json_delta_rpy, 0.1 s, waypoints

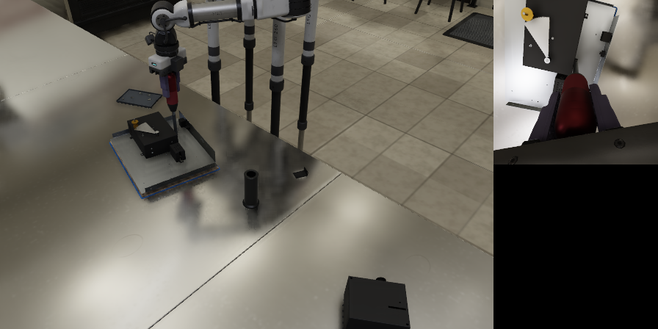R 625 81 213, 2 -1 -100, -100 -1 -2, 35. Base. Camera 1422 892 856, -64 -43 -64, -56 83 0

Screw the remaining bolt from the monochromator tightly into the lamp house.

{"arm": {"position": {"x": 0.6, "y": 0.4, "z": 5.4}, "rotation": {"roll": -0.1, "pitch": 0.4, "yaw": 0.6}, "grip": 0.23}, "base": {"forward": 0.0, "left": -0.1, "turn_left": 0.0}}
